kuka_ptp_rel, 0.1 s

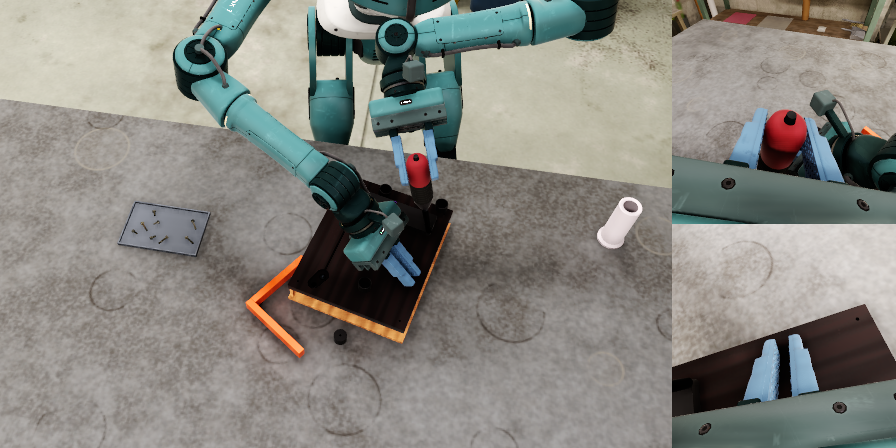R joints 85 32 -97 77 -83 37 -14, 625 -60 826, 41 56 -72, 81 -58 1, 12. L joints 105 4 -96 96 -141 91 84, 555 -52 1010, 90 7 -42, -2 -98 -22, 34. Torso joints 274. Base. Camera 1154 -239 1830, -54 6 -84, 10 100 0

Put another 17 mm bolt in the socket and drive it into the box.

R: PTP_REL {A1 0.06, A2 0.00, A3 -0.05, A4 0.08, A5 -0.09, A6 -0.01, A7 0.14}
R: GRIP(11.4)
L: PTP_REL {A1 0.02, A2 0.07, A3 0.02, A4 0.12, A5 -0.01, A6 0.04, A7 0.04}
L: GRIP(9.8)
